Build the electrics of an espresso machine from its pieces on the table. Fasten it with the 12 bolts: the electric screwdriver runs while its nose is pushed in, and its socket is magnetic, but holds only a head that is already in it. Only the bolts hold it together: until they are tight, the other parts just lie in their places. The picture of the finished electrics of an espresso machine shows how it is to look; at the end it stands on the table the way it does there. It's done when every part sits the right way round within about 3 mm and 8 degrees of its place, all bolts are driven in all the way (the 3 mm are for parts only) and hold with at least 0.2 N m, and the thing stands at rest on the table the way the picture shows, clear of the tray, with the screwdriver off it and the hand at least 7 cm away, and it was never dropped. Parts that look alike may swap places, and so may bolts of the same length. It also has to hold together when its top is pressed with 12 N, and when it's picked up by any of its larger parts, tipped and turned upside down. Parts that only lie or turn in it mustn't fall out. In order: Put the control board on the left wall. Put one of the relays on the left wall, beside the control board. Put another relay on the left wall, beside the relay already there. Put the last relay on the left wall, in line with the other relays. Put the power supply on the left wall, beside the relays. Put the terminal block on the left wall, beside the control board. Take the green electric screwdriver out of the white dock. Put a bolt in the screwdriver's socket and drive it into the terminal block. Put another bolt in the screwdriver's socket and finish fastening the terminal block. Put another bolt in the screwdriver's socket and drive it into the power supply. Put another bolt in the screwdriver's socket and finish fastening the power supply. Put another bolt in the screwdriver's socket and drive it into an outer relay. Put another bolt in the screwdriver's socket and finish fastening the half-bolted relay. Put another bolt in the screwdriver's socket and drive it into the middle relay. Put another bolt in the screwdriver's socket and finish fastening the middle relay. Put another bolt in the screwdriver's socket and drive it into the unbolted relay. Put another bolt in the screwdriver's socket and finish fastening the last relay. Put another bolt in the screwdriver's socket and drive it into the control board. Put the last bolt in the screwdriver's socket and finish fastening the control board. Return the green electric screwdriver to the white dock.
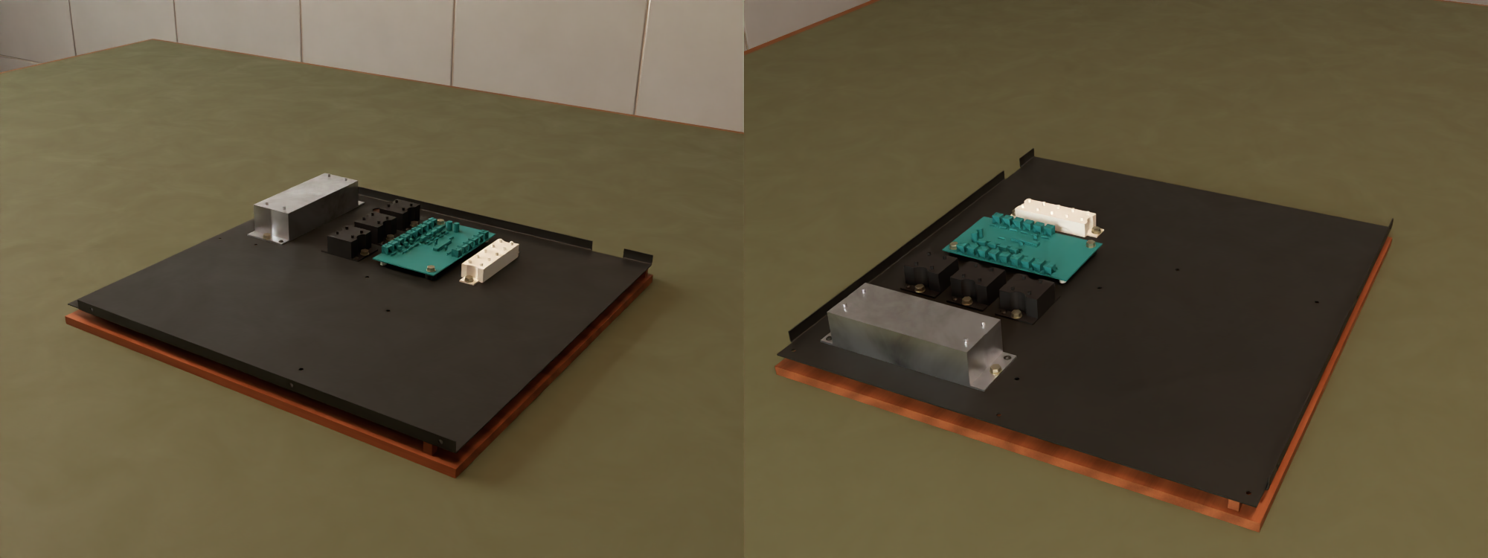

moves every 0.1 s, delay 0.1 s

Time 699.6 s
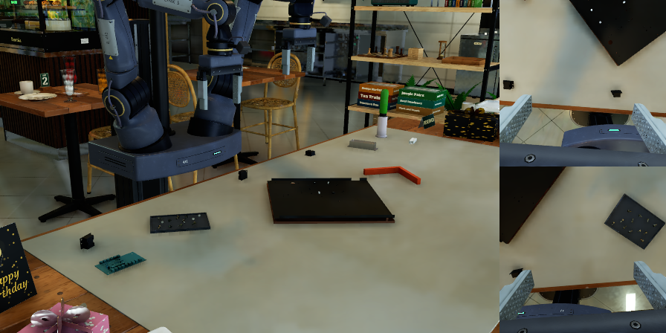C518 R482567588499600500433500426110e408491608 L537553654499600500433499426110e502490724

R499499501 L499499501
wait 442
R499495500e501496500 L499495500e500496499
R499487500e501488500 L499487500e500487499
R499479501e501479499 L499480501e501479500
R499475501e501475499 L499475501e501474500
R499477501e501475499 L499476501e500475499
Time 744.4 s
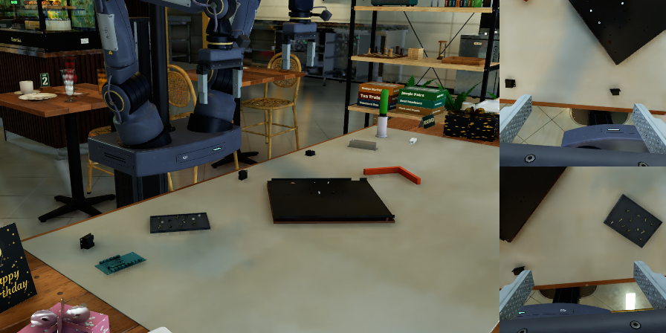C518 R482561588499600500433500426110e408486608 L537548654499600500433499426110e502485724

R500480501e501478499 L499479500e501478499
R499488501 L500488501
R499495500 L500496501
hold
hold
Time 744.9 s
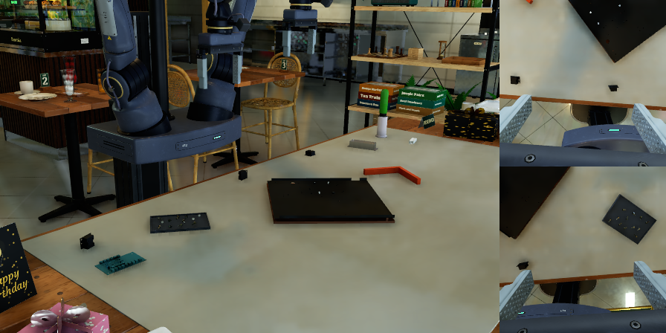C518 R482553588499600500433500426110e408478608 L537540654499600500433499426110e502477724

hold
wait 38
R498501499500499500460
R496505495500497500460
R492510489500494500460
R487517481500490500460
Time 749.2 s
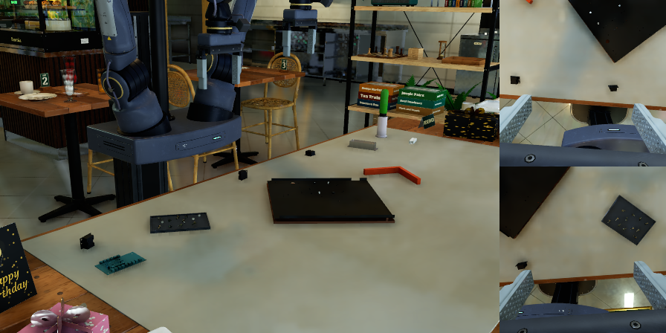C518 R481554587499600500434500425107e408478608 L537540654499600500433499426110e502477724

R483522474500486500500
R480526471500484500500
R479528469500483499500
R478529467500482500500
R479529467499482500500
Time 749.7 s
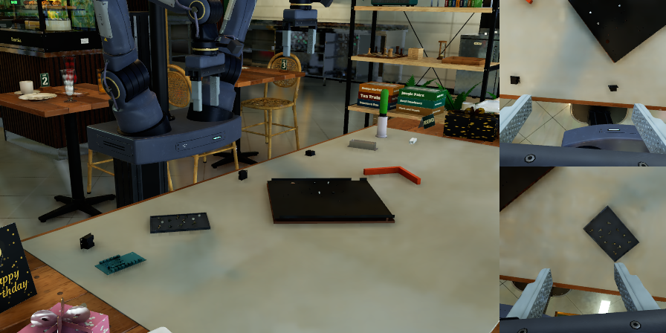C518 R472567573499600501456500410067e406480605 L537540654499600500433499426110e502477724

R479529466499481500500
R478529467500481500500
R478529467500482499500
R479528467499482499500
R479528467499482500500
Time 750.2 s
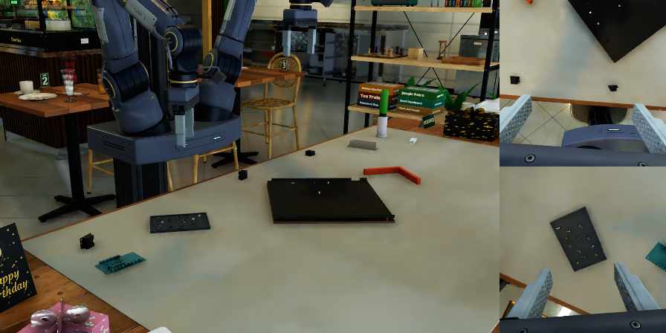C518 R461583554500600501489501401067e408484596 L537540654499600500433499426110e502477724

R479528467499482500500
R478528467499482500500
R477528467499482500500
R478529467500482500500
R479528467500482500500
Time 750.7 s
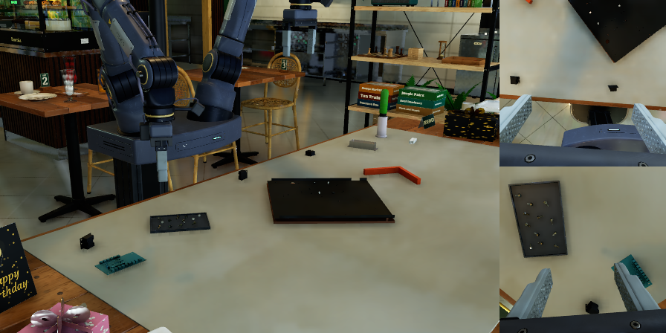C518 R449599536499600500523500403067e409493583 L537540654499600500433499426110e502477724

R479528467499482500500
R478529467499482500500
R479528468499482499500
R480528469499483500500
R483528473499485500500
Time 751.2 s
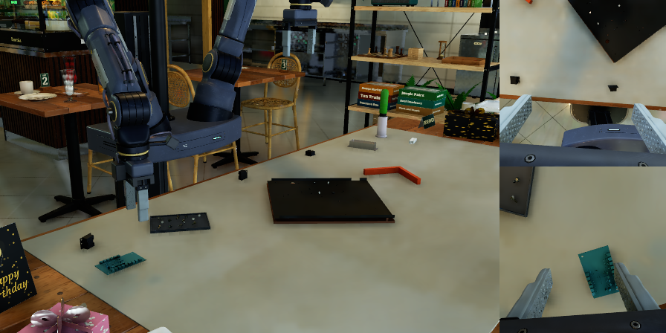C518 R437615517500600501555501416067e406508570 L537540654499600500433499426110e502477724

R486528479500488500500
R491524487499493500500
R496519494499496500500
R499513499
R500507501
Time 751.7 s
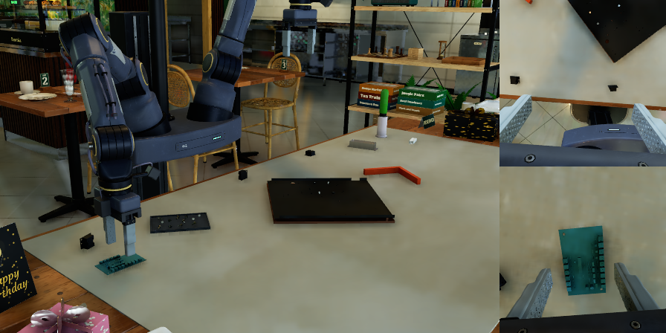C518 R431630507499600501570501428067e404522562 L537540654499600500433499426110e502477724

R499502501
hold
R500499501
hold
hold
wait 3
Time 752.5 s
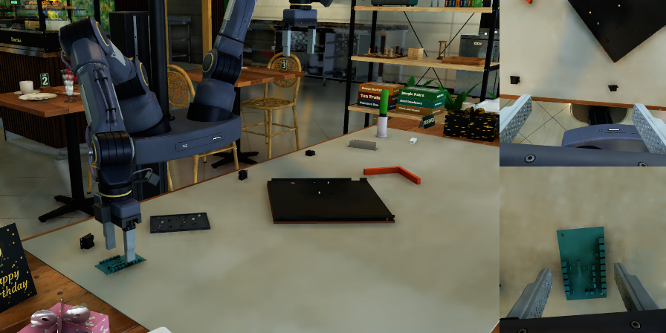C518 R431632507499600500570501428067e404524562 L537540654499600500433499426110e502477724

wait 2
R500500501
R500502500
R500505500
R500507501
R500507501
R500506500
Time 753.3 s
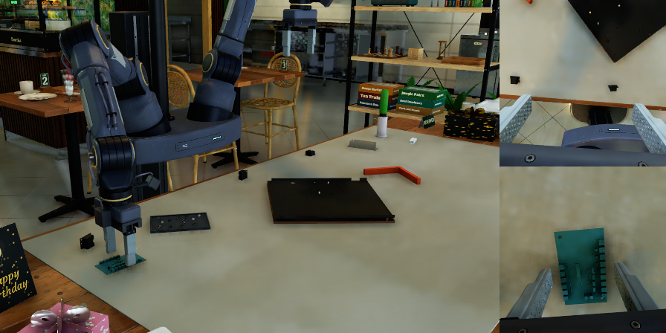C518 R431635507499600500570501428067e405526561 L537540654499600500433499426110e502477724

R500504501
hold
R500500501
R500499501499500500460
R500499501499500500460
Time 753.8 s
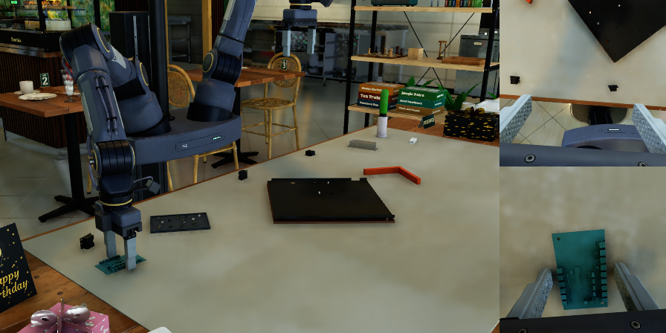C518 R431637507499600500570500428067e405527560 L537540654499600500433499426110e502477724

R500499501500500500460
R500499501500500500460
R500499501500500500490
R500499501500500500490
R500499501500500500490
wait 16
R500498501
R499495501
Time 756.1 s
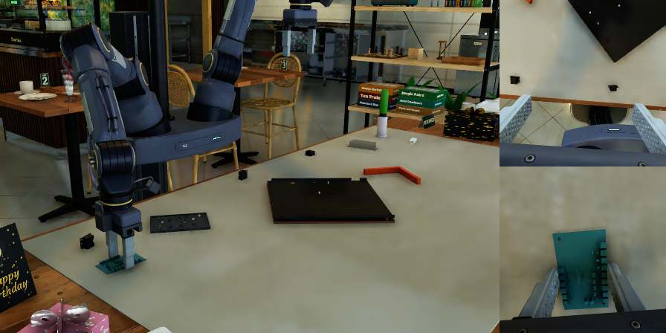C518 R431637507499600500570501428051e405527560 L537540654499600500433499426110e502477724

R499490501
R500482501
R501474502
R500469502
R500469502
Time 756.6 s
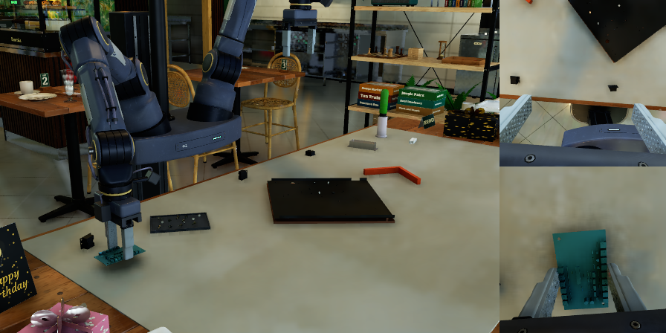C518 R431630507499600500570500428051e404522562 L537540654499600500433499426110e502477724

R500476501
R499484501
R499493501
hold
hold
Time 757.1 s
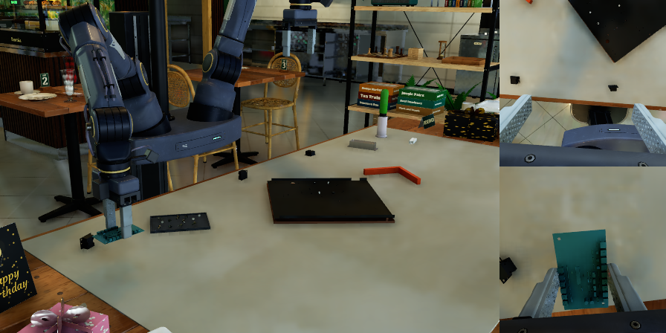C518 R431619507499600500570500428051e403516565 L537540654499600500433499426110e502477724

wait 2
B500502500
B498509500
B497518500
B495528500
R501497502 B494536500
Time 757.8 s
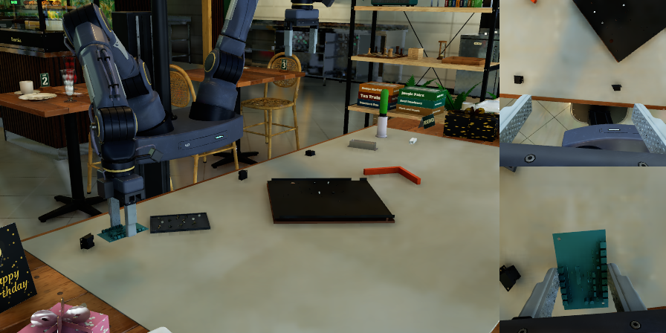C518 R433619511499600500570500428051e405516569 L540540658499600500433499426110e504477727

B492544500
B491551500
B490557500
B489561500
B488565500
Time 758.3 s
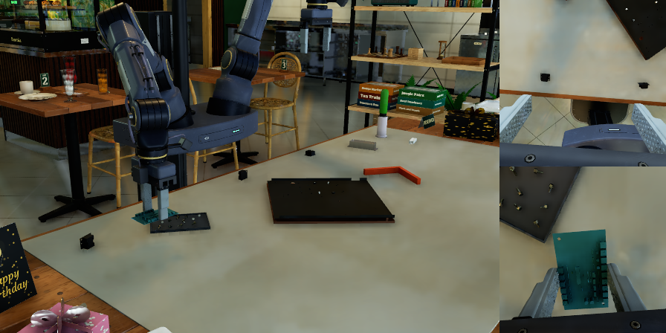C518 R448619534499600500570501428051e419516590 L554540681499600500433499426110e517477749

B488567500
B489567500
B488569500
B488568500
B489565500
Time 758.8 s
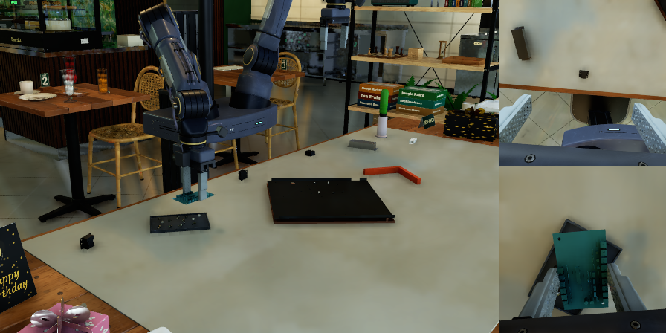C518 R468619566499600500570501428051e438516621 L574540713499600500433499426110e537477780

B489562500
B490554500
B491550500
B493543500
B494536500
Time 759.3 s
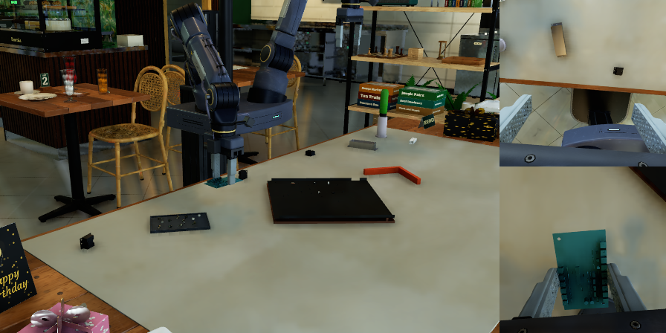C518 R484619592499600500570500428051e455516648 L590540739499600500433499426110e554477807

B495527500
B496518500
B498508500
hold
hold
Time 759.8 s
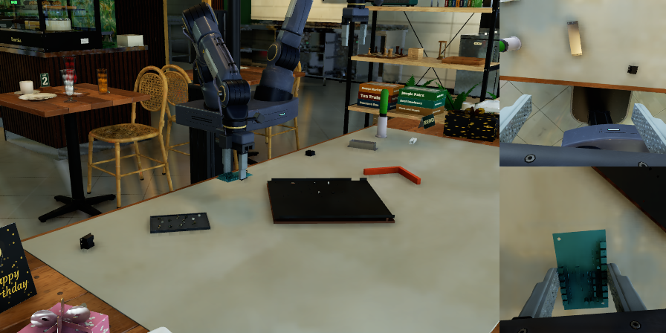C518 R490619602499600500570500428051e462516660 L596540749499600500433499426110e561477818

hold
hold
hold
hold
hold
hold
R500499501
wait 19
R500499501500501500500
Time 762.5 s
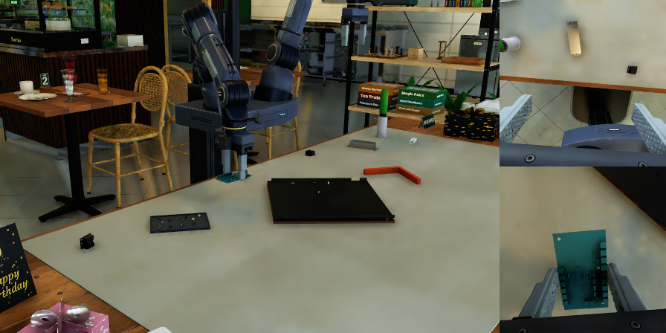C518 R489619601499600500570501428051e462516660 L596540748499600500433499426110e561477818

R505499503500505500500
R512499504500512500500
R523499507500523500500
R533499510500532500500
R542500513500540500500
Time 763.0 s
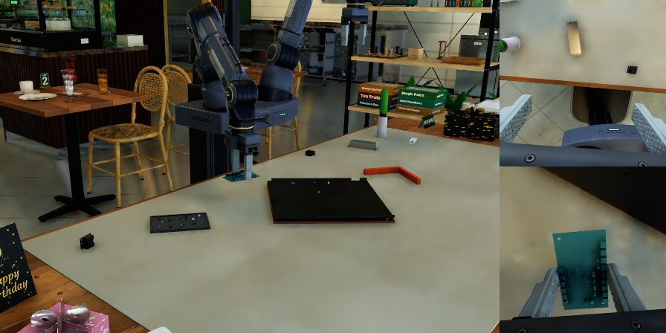C518 R499619604499600500543501410051e469515660 L596540748499600500433499426110e561477818

R545500514500544500500
R547500514500546500500
R546499514500546499500
R546500514500547499500
R546499513500547500500
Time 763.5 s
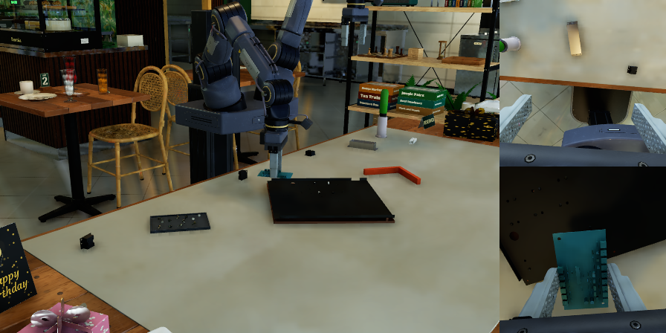C518 R522620610500600500468500405051e484515662 L596540748499600500433499426110e561477818

R547499513500546500500
R547499513500547499500
R544501513500545499500
R542503513500544499500
R535507511500536500500
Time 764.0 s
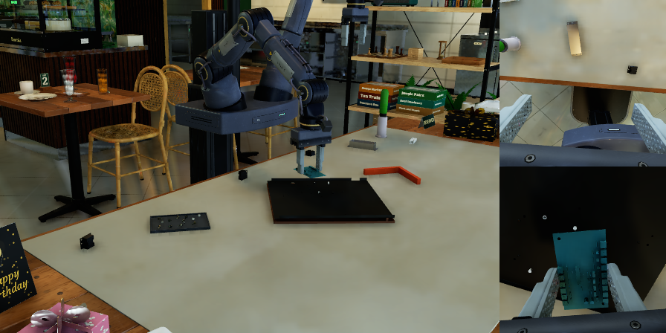C518 R547620616501600500407501463051e504518668 L596540748499600500433499426110e560477818

R526511508500527500500
R515514505500516499500
R505514502500506499500
R501511501
R500506501
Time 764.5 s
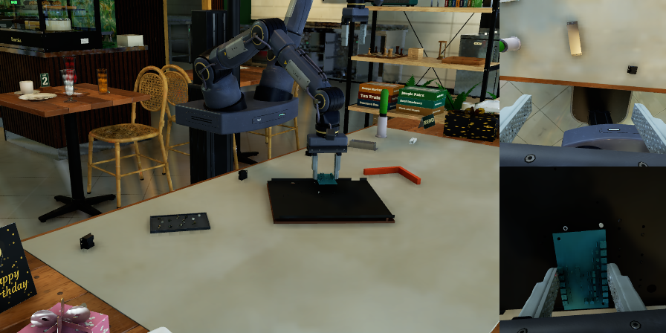C518 R557627619501600500400501497051e514526671 L596540748499600500433499426110e560477818

R499501501500501500500
hold
R499499500
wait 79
R499500500
R498500499
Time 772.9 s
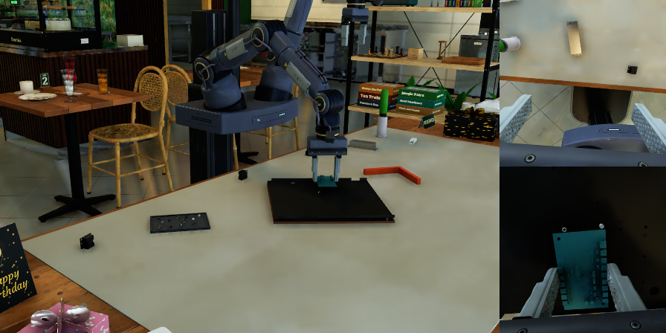C518 R557628619501600500400501497051e515527670 L596540748499600500433499426110e560477818

R497501498
R497502498
R498502498
R499501499
hold
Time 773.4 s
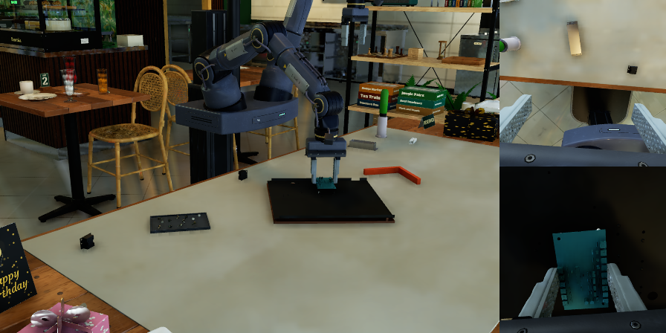C518 R556629618501600500400501497051e514528670 L596540748499600500433499426110e560477818

R499500501
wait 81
R499500500
R499502500
R500503501499500499500
R500503501
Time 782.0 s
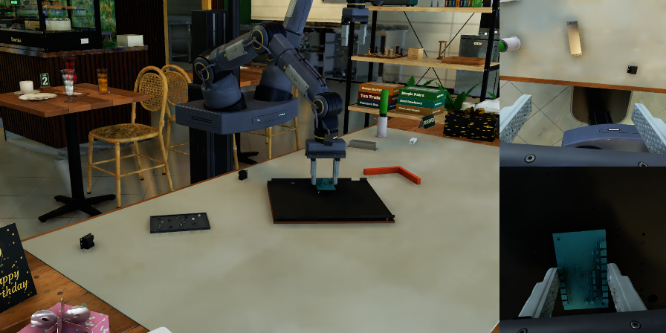C518 R556630617501600500400501497051e514529669 L596540748499600500433499426110e560477818

R500502500
R499502500
R499501501
R499501501
hold
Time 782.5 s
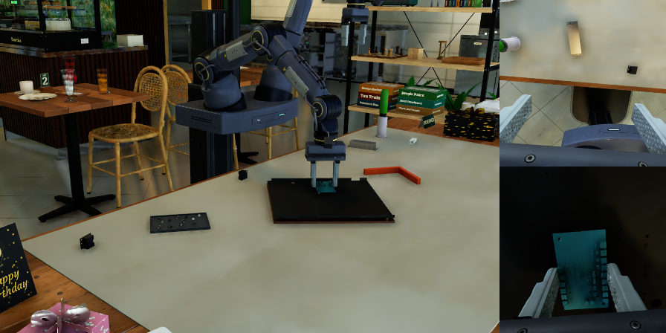C518 R556632617502600500400502497051e514529669 L596540748499600500433499426110e560477818

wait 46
R499500501500500500514
R499500501500500500507
hold
hold
hold
hold
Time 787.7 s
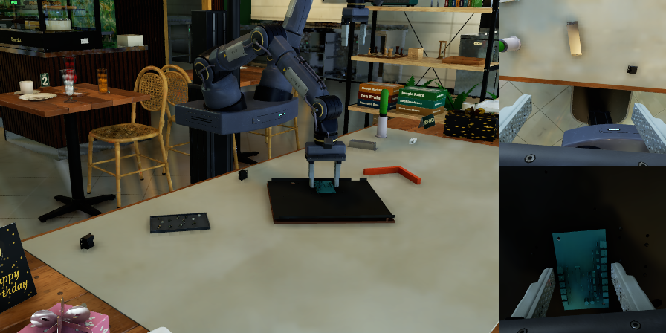C518 R556632618501600500400501497065e514530669 L596540748499600500433499426110e560477818

R500499500
hold
hold
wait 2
R499498501
R499496501
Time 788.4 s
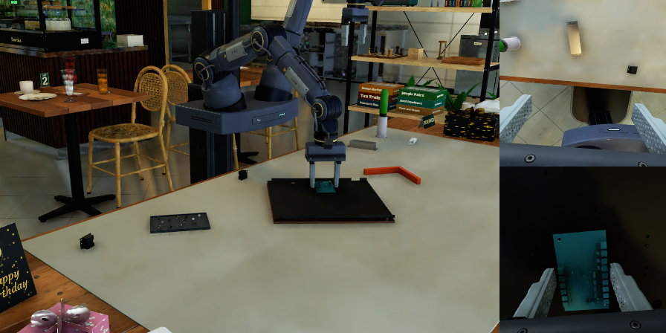C518 R556632617501600500400501497058e514530669 L596540748499600500433499426110e560477818

R499493501
R499490501
R500487500
R500486500
R500488500
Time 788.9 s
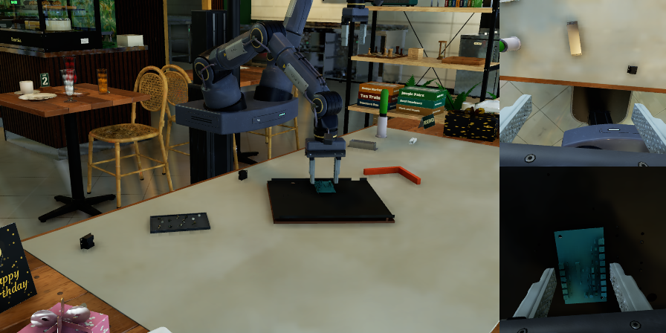C518 R556628617501600500400501497058e513526670 L596540748499600500433499426110e560477818

R499491501
hold
R499498501
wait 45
R500499501500500500479
R500499506500499500500 L500503503
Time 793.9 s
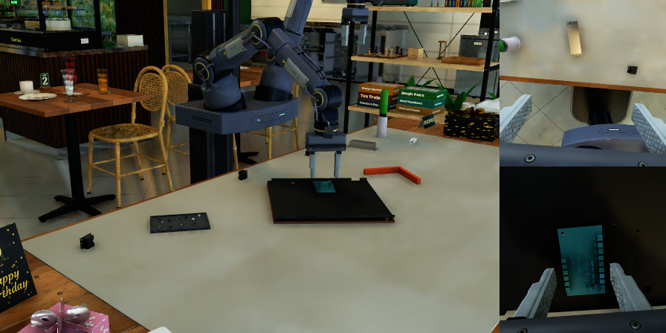C518 R556625617501600500400501497058e513525670 L596540748499600500433499426110e560477818

R500499512500498500500 L500508507
R500498524500495500500 L500516514
R500497536500492500500 L501526520
R500497545499490500500 L502532525
R500498550499489500500 L502537528
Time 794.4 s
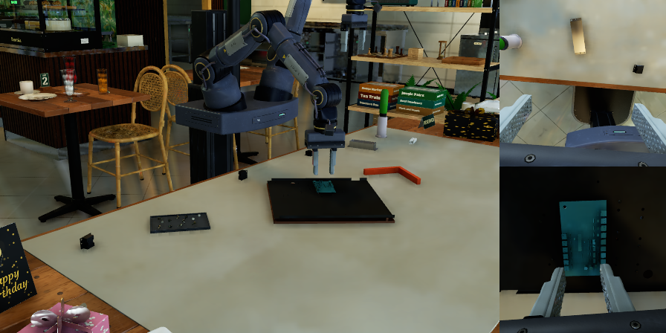C518 R556624627501600500400501490037e513518674 L597547753499600500433499426110e559477822

R501498553500489501500 L502538529
R501499553501488501500 L503539528
R501499553501488500500 L503539528
R500498552500488500500 L502538527
R499498553500488500500 L501538527
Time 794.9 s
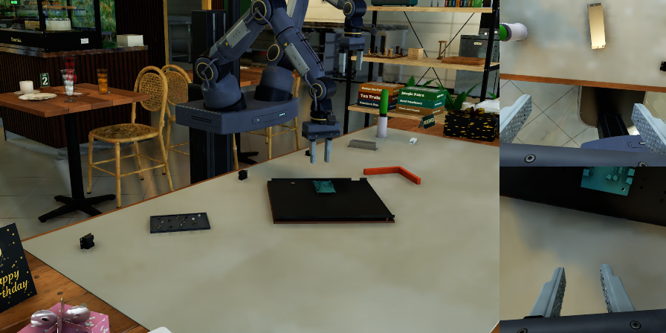C518 R557624655501600500405501469037e514506685 L599568768499600500433499425110e557477826

R499498551500489500500 L502538528
R500498552500489501500 L502539528
R500497552500489501500 L502538528
R500497554500488500500 L501536527
R499498554501488500500 L501532524
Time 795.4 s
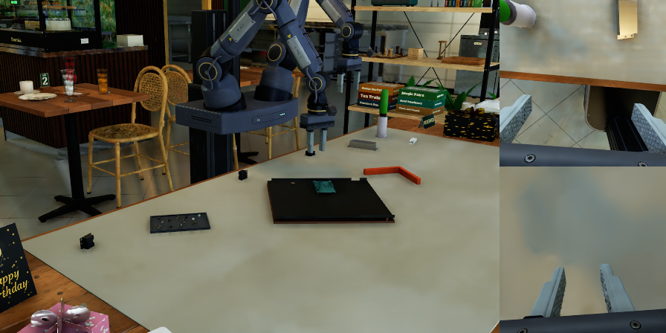C518 R557623686500600499415500447037e518497702 L600592784499600500434499425110e562478823

R500498553501488500500 L500525519
R501499552500488501500 L500517513
R500501548500490501500 L500508507
R500505541500491500500
R499509531501493500500
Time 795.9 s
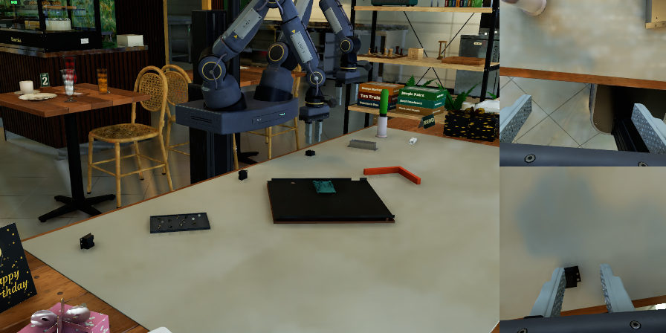C518 R558623711500600499427499432037e521495714 L601602792499600500434499425110e566479821

R499513519501496500500
R499513509500498500500
R499511503
R499506500
R499502499
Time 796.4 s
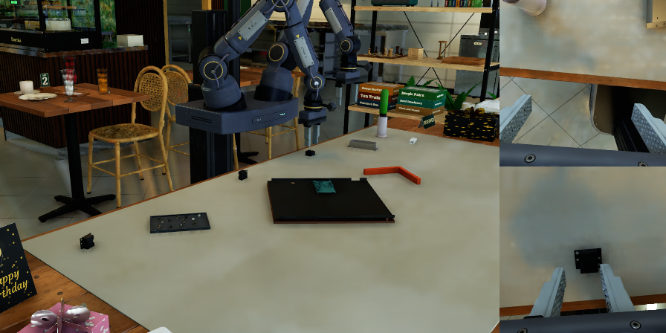C518 R558629721499600499432499426037e527498720 L601602792499600500434499425110e566479821

hold
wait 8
R498501499
R498504498
R497508497
R497511496
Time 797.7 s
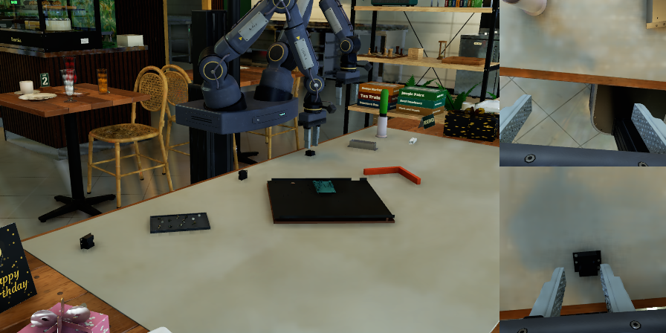C518 R558631720499600500432499426037e528500720 L601602792499600500434499425110e566479821

R497511497
R498510498
R499507499
hold
R499501500
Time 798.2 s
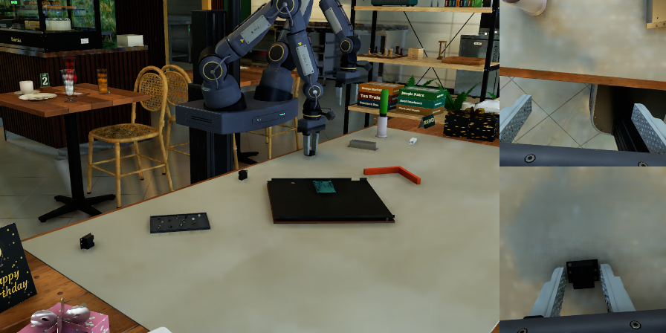C518 R557636719499600500432499426037e531503719 L601602792499600500434499425110e566479821

R499500500500500499462
hold
hold
hold
hold
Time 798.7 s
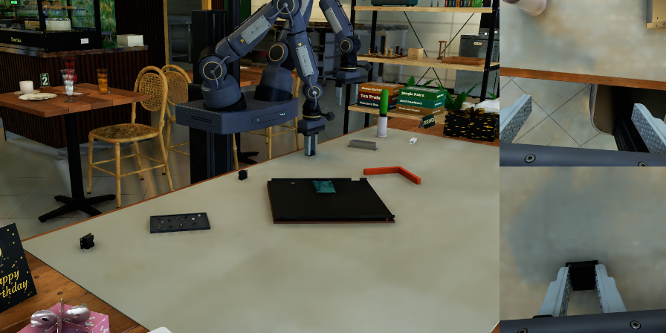C518 R557636719500600499432500426022e531504719 L601602792499600500434499425110e566479821

hold
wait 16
R499498500
R499495500
R499490500
R499484499
